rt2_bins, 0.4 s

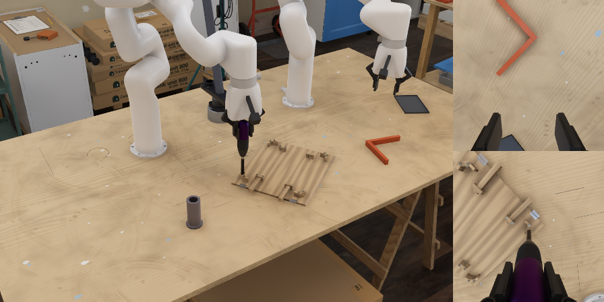R 389 -159 189, 1 1 -100, -23 -97 -1, 35. L 411 419 190, 0 0 -100, -86 -50 0, 60. Camera 1516 -924 983, -71 45 -54, 53 85 0

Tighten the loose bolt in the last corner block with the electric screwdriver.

0 128 128 132 128 128 128 254 128 128 128 128 128 128 84
